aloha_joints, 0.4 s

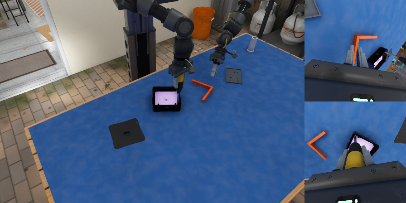R joints 91 -8 -123 61 -60 17 -36, 577 -7 180, -1 0 -100, 34 -94 0, 36. L joints 56 58 -107 107 -8 -21 -33, 457 272 70, 43 -42 -80, 42 -69 59, 10. Torso joints 848. Base. Camera 1324 -397 873, -68 23 -70, 33 94 -2
[0.972, 1.011, -1.874, 1.873, -0.140, -0.368, -0.570, 0.09, 1.592, -0.147, -2.150, 1.071, -1.052, 0.290, -0.630, 0.33, 0.848, 0.000, 0.000, 0.000]

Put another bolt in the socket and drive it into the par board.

[1.086, 1.006, -1.806, 1.768, -0.553, -0.302, 0.056, 0.09, 1.594, -0.146, -2.148, 1.075, -1.054, 0.289, -0.628, 0.00, 0.848, 0.000, 0.000, 0.000]
